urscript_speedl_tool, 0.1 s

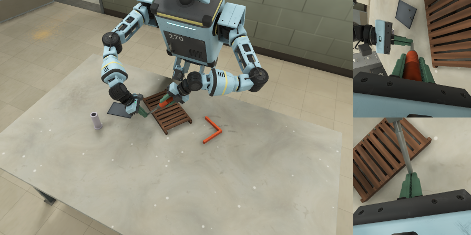R -174 1036 898, 56 83 -1, -2 0 -100, 2. L -61 938 896, -70 71 1, 71 70 -2, 30. Base. Camera 1118, 0 76 65, 100 0 0

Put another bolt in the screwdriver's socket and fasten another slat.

speedl(in_tool([0.000, 0.000, 0.000, 0.00, 0.00, 0.00]), a=5) # right
rq_move(255) # right
speedl(in_tool([0.000, 0.000, -0.008, 0.00, 0.00, 0.00]), a=5) # left
rq_move(255) # left
set_base([0.000, 0.000, 0.00])
